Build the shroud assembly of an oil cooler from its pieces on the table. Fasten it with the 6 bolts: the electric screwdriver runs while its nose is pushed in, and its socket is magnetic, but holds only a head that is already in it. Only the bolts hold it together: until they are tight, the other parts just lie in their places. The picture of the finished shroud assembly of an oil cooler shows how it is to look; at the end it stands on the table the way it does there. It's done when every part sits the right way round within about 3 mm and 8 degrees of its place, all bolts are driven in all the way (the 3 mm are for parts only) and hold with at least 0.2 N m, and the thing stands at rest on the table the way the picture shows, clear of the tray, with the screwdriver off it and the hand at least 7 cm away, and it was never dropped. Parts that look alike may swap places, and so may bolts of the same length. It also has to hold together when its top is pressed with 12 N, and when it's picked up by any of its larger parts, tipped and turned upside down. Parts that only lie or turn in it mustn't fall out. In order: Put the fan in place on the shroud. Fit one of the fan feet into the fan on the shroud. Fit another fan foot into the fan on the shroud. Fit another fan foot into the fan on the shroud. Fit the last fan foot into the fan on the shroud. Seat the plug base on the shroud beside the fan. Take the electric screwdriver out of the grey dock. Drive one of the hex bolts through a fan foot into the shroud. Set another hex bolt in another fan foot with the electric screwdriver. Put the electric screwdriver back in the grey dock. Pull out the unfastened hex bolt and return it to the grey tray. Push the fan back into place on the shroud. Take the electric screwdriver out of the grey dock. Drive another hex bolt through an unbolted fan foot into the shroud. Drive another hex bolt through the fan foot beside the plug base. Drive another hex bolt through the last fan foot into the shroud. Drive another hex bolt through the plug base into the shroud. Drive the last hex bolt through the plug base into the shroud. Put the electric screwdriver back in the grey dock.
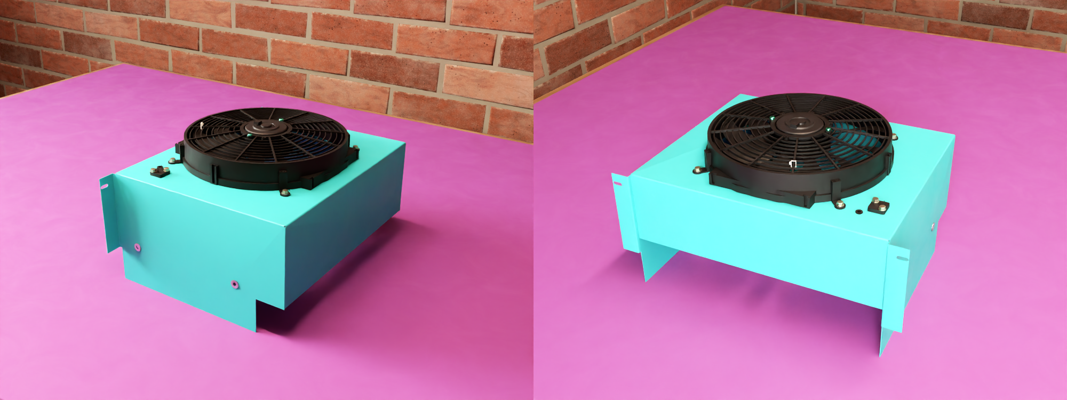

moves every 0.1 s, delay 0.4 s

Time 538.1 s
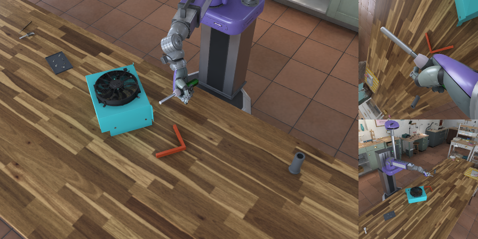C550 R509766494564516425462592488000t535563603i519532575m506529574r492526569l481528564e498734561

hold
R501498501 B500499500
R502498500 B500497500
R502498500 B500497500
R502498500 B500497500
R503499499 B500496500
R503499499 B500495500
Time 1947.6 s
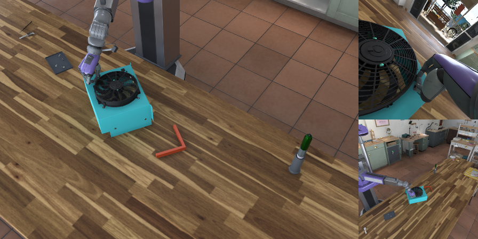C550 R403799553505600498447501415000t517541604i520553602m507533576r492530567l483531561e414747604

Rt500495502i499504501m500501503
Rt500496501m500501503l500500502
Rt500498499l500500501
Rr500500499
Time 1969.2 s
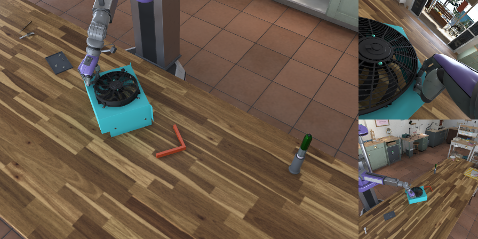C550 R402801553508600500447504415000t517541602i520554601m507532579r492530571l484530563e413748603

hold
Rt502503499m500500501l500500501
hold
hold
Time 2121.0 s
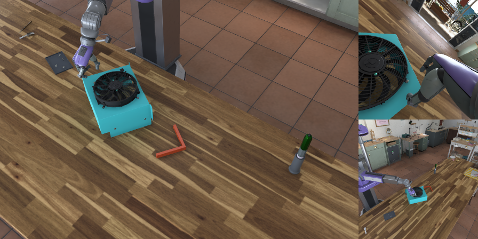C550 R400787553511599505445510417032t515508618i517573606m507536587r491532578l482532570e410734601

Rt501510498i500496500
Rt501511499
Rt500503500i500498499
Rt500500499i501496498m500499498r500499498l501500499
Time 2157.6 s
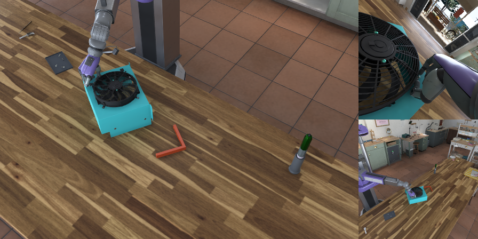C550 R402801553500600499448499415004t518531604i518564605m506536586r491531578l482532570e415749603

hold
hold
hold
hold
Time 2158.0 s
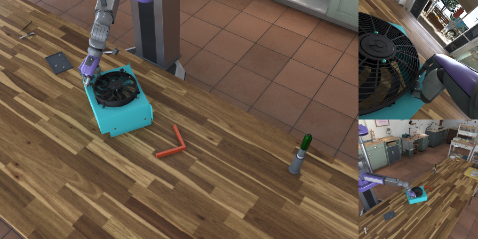C550 R402801553500600499448499415004t518531604i518564605m506536586r491531578l482532570e415749603

hold
hold
hold
hold
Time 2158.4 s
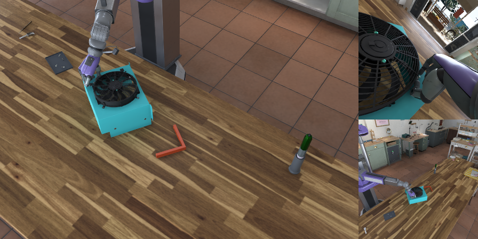C550 R402801553500600499448499415004t518531604i518564605m506536586r491531578l482532570e415749603

hold
hold
Ri499501501
hold
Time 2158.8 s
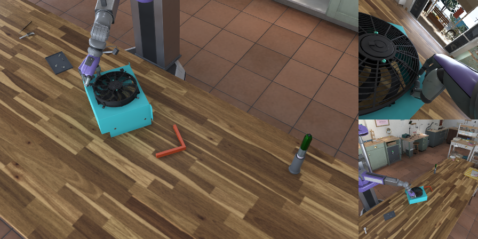C550 R402801553500600499448499415004t518531604i518564605m506536586r491531578l482532570e415749603

hold
hold
hold
hold
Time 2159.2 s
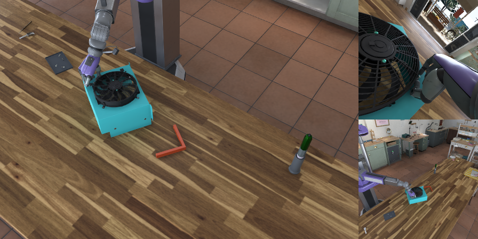C550 R402801553500600499448499415004t518531604i518564605m506536586r491531578l482532570e415749603

hold
hold
hold
Ri500501500
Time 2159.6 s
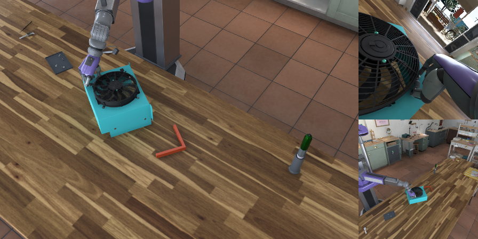C550 R402801553500600499448499415004t518531604i518564605m506536586r491531578l482532570e415749603

hold
hold
hold
hold
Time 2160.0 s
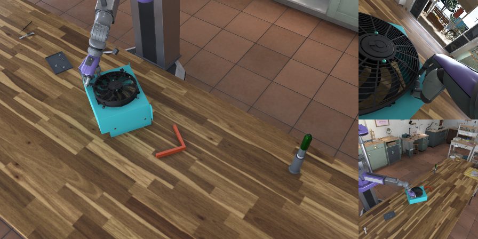C550 R402801553500600499448499415004t518531604i518564605m506536586r491531578l482532570e415749603

Ri499500501
hold
hold
hold
hold
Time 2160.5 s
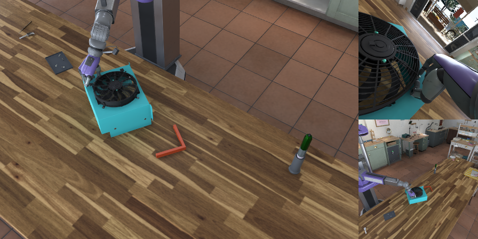C550 R402802553500600499448499415005t518531604i518565604m506536587r491531578l482532570e415749603

hold
hold
hold
hold
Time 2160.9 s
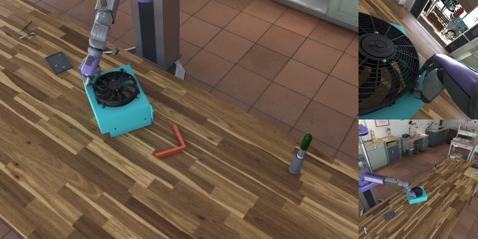C550 R402801553500600499448499415004t518531604i518564605m506536587r491531578l482532570e415749603

hold
hold
R500500501498500501500
R500500501496500502500
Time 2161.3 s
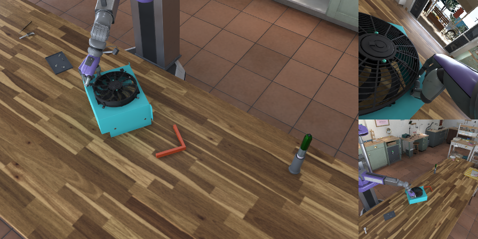C550 R402801552500600499448499415004t518531604i518564605m506536587r491531578l482532570e415749603

hold
R500500501
hold
hold
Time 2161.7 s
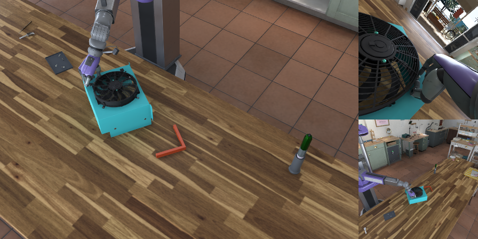C550 R402801552499600497448497415004t518531604i518564605m506536587r491531578l482532570e416750605

hold
hold
Ri500501500
hold
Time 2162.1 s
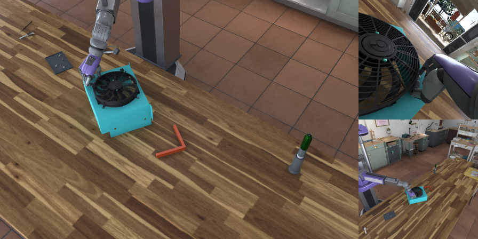C550 R402801552498600495448495415004t518531604i518564605m506536587r491531578l482532570e416750605

Rt500501500i500499500
Ri500499500
Rt500503499i500497499m500500499r500499498l501500499
Rt500505498i501495498m500498496r500499496l502499496
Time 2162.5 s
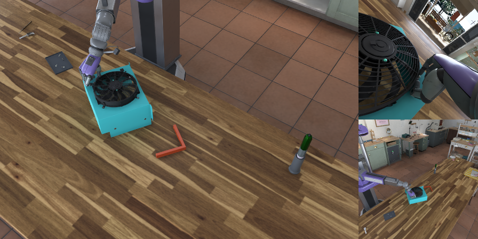C550 R402802552499600495448495415004t518531604i518564605m506536587r491531578l482532570e416750605

Ri501495498
Rt501504499m500498496r500499496l502499496
Rt500499501i500502501m500501503r500501502l500501502
Rt500498502m500501503l500500502
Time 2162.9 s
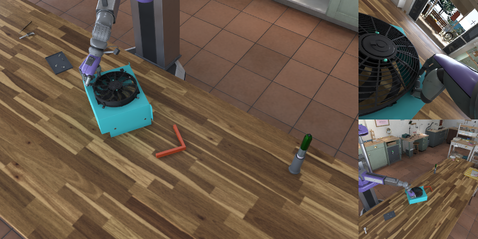C550 R402802552499600495448495415002t518533603i518563604m506536586r491531578l482532570e416750605

hold
Rm500501502l500501502
hold
Rm500501501l499501502
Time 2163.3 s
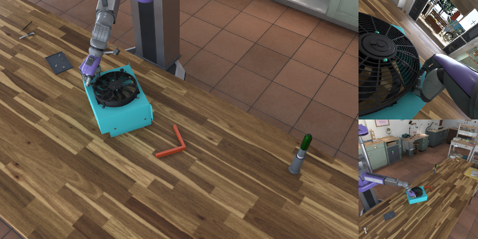C550 R402802552499600496448495415000t518536603i519561604m507534584r492531576l483531567e416750605

Rt500498500l500501502
Rt500501500i500498500
Rl500500501
Rt500505498i500496498m500499497r500499496l501499498
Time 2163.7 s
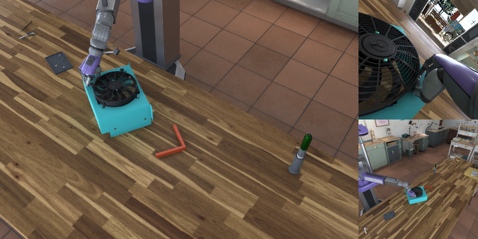C550 R402802552499600495448495415000t518535604i519562604m507536586r492532578l483532569e416750605

Rt500505498i500496498m500498496l501499496
Rt500504498m500498496r500499496l502499496
Rt500498502i500501501m500501503r500500502l500501502
Rt500496502m500501503l500501502
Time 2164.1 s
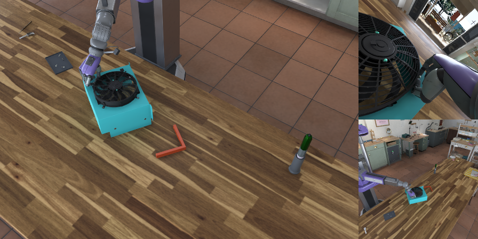C550 R402802552499600495448495415000t518536604i519560604m507536586r492532578l482532570e416750605

Rt500496502l500501502
Rm500501501l500501502
hold
hold
